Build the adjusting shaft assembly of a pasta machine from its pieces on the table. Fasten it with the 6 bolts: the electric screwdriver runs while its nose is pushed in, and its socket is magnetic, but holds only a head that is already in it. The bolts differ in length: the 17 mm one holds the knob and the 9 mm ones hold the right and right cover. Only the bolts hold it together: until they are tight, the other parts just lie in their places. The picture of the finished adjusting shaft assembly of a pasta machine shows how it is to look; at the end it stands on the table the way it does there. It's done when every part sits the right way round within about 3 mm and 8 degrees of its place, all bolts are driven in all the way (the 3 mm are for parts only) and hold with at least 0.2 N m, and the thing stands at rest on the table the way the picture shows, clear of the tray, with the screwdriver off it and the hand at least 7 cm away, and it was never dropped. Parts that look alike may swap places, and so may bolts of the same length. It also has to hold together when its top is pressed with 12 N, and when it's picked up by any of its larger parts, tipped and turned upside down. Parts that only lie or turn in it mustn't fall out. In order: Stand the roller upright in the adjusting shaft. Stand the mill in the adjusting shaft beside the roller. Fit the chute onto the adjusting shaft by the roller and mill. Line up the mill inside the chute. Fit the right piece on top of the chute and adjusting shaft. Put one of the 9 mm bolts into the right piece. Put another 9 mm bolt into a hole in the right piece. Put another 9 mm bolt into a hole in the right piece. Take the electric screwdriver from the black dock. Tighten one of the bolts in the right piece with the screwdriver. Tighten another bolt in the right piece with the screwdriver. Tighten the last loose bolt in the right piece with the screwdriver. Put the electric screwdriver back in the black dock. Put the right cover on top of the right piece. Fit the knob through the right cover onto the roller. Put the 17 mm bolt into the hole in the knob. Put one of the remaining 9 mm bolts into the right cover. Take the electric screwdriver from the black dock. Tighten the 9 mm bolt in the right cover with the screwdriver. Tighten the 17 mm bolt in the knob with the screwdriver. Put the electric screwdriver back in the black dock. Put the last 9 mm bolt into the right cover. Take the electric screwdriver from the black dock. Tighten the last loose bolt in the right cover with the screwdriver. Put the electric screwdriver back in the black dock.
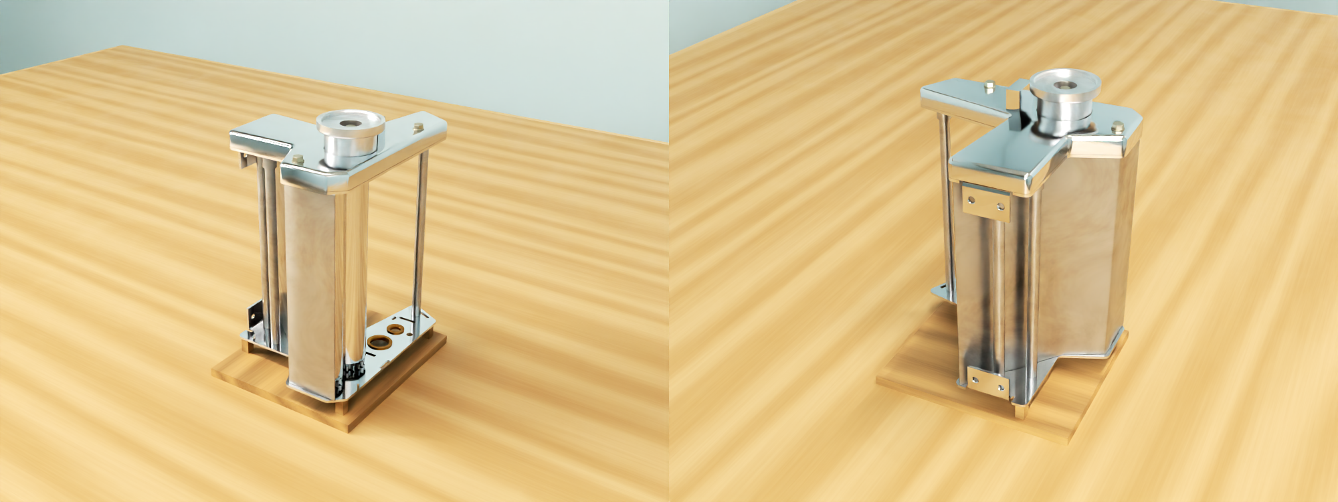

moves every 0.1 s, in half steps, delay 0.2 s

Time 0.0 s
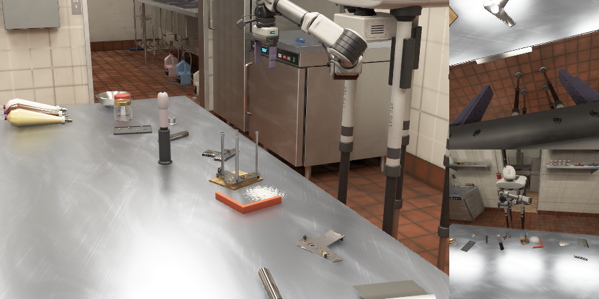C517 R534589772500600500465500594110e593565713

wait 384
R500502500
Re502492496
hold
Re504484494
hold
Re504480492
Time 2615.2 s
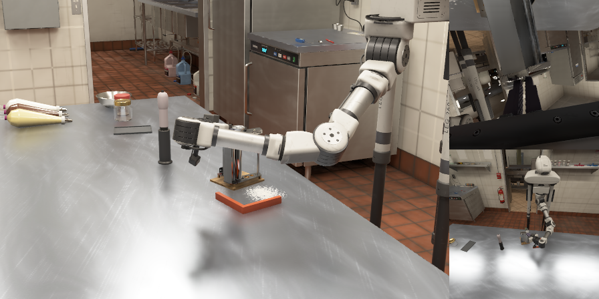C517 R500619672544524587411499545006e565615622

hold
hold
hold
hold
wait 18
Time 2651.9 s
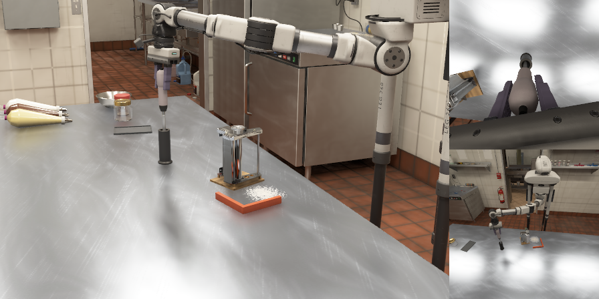C517 R449598727493600494434500575035e525551677

R529444467506462502500
R537470463508446500500
R537488463510436498500
R531490467510432500500
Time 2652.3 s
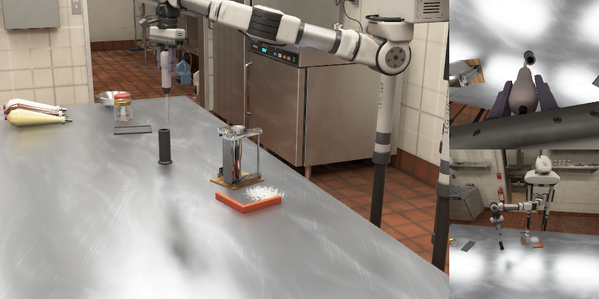C517 R454584722493600496420497560035e527543671

R529490469510432500500
R529488471510434498500
R527490473510434496500
R525494475508432496500
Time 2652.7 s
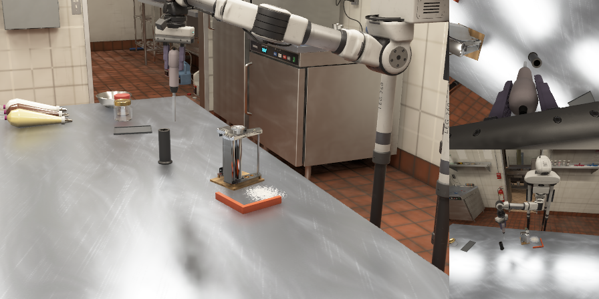C517 R461582715495600500401495514035e530542658

R523494475508432496500
R523492475508434496500
R523492475508434496500
R523494475508432496500
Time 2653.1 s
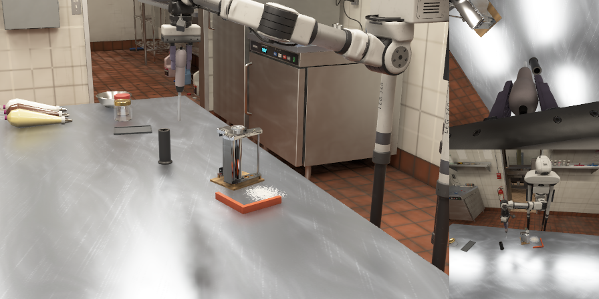C517 R466581710496600504407498465035e533540648

R521492475506432494500
R523490475506434494500
R523490477506434494500
R521490475506432494500
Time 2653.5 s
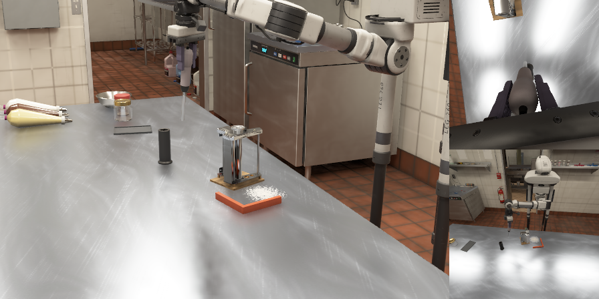C517 R471580705497600508435504424035e538538640

R521490475504432494500
R523492477504434492500
R523492477504434492500
R521490477504432492500e517502471
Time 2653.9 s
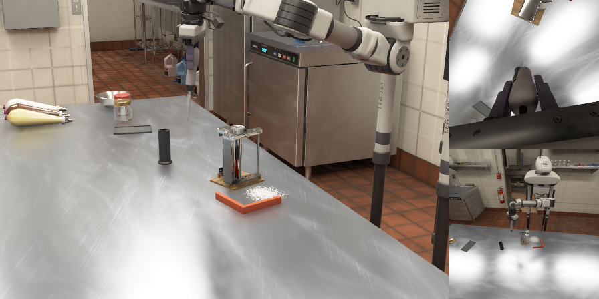C517 R476578699497599510480509402035e543535634

R523490475504432492500
R525494475504434492500
R525492475502434492500e523504473
R525490473502434492500e519510473
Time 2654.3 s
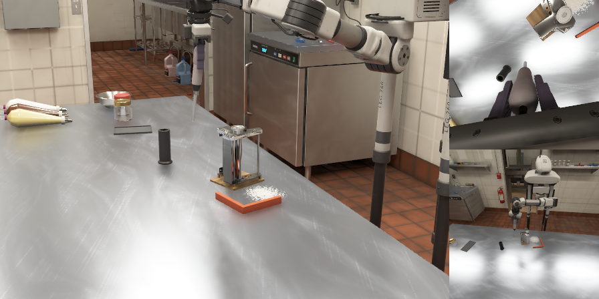C517 R481577694497599512530512405035e547533628

R523492469502432492500
R525490471502432492500e527490475
R527490471502434492500e523504475
R527490469500434492500
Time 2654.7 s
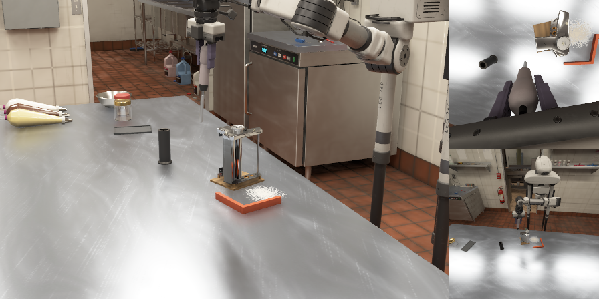C517 R486575688497599512573510432035e553533622

R529490467500432490500e533486479
R531488465500432490500e527500475
R531488465500438492500e527506473
R529488463498444494500
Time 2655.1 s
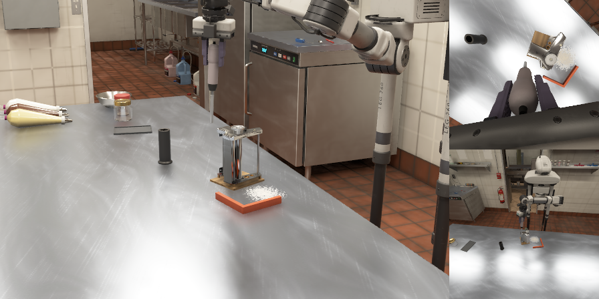C517 R492573682498599511597505476035e559531617

R527490469498454494500
R521492477498468496500
R512496488500482498500
hold
